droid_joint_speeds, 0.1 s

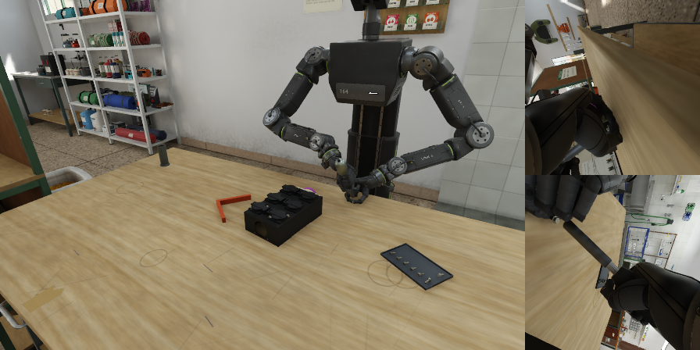R joints 39 22 -74 99 22 -31 -40, 484 102 97, 77 22 -61, -25 97 3, 0, tips 31 55 86, 16 29 61, 5 26 63, -7 23 60, -18 23 59. L joints -9 41 -45 112 -16 -14 -29, 382 98 5, 85 1 -53, -1 100 0, 0, tips 15 -34 90, 16 -45 91, 6 -38 53, -9 -37 47, -18 -35 43. Torso joints 753. Base. Camera 1338 426 577, -72 -55 -42, -59 81 -5

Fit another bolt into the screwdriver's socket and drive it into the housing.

[-0.31, -0.09, 0.08, 0.25, -0.87, -0.25, -0.06, 1.00, 0.000, 0.000, 0.000, 0.000, 0.000, 0.000, 0.000, 0.000, 0.000, 0.000, 0.000, 0.000, 0.000, 0.000, 0.000, 0.00, 0.00, 0.00, 0.00, 0.00, 0.00, 0.00, 1.00, 0.000, 0.000, 0.000, 0.000, 0.000, 0.000, 0.000, 0.000, 0.000, 0.000, 0.000, 0.000, 0.000, 0.000, 0.000, 0.000, 0.000, 0.000, 0.00]
